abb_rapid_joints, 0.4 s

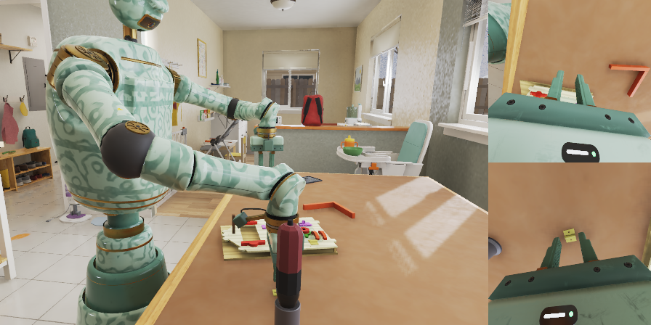R joints 62 42 -76 75 94 -89 48, 521 -300 27, 0 0 -100, -19 98 0, 34. L joints 71 43 -75 108 108 -113 24, 448 191 153, 0 0 -100, 97 25 0, 24. Torso joints 339. Base. Camera 537 -912 410, -15 97 -20, 99 15 0
T_ROB_R: MoveAbsJ [62.5,41.6,-75.8,74.8,93.9,-88.8,48.5], vmax, fine, tool0;
T_ROB_R: g_MoveTo 34.4;
T_ROB_L: MoveAbsJ [71.1,42.8,-75.3,107.9,108.4,-113.1,24.3], vmax, fine, tool0;
T_ROB_L: g_MoveTo 23.8;
Set_torso [339.3];
Set_base [0.0,0.0,0.0];

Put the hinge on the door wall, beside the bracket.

T_ROB_R: MoveAbsJ [61.5,40.9,-75.7,73.2,92.9,-87.2,47.0], vmax, fine, tool0;
Set_base [0.0,0.1,0.0];
